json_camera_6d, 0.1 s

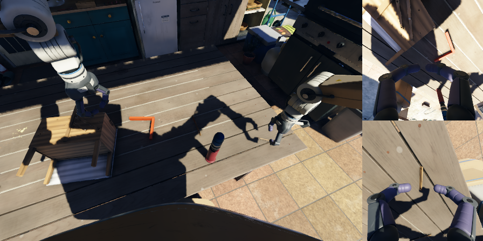R 411 73 699, 0 57 82, -26 79 -55, 44, tips 0 -30 130, 0 30 131. L -281 -35 525, 0 57 82, 46 -73 50, 9, tips 0 13 130, 0 -12 130. Base. Head 0 55. Camera 662, 0 -57 -82
{"right": {"position": [0.411, 0.073, 0.699], "rotation": [0.966, 0.215, -0.146, -0.260, 0.792, -0.552], "gripper": 0.044, "thumb": [0.000, -0.030, 0.130], "index": [0.000, 0.030, 0.131]}, "left": {"position": [-0.281, -0.035, 0.525], "rotation": [-0.888, -0.382, 0.258, 0.461, -0.730, 0.505], "gripper": 0.009, "thumb": [0.000, 0.013, 0.130], "index": [0.000, -0.012, 0.130]}, "base": [0.000, 0.000, 0.000], "head": [0.000, 0.959]}

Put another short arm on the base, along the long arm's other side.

{"right": {"position": [0.412, 0.073, 0.703], "rotation": [0.966, 0.215, -0.146, -0.259, 0.792, -0.553], "gripper": 0.045, "thumb": [0.000, -0.031, 0.130], "index": [0.000, 0.031, 0.131]}, "left": {"position": [-0.281, -0.035, 0.525], "rotation": [-0.888, -0.382, 0.258, 0.461, -0.730, 0.505], "gripper": 0.009, "thumb": [0.000, 0.013, 0.130], "index": [0.000, -0.012, 0.130]}, "base": [0.000, 0.000, 0.000], "head": [0.000, 0.958]}
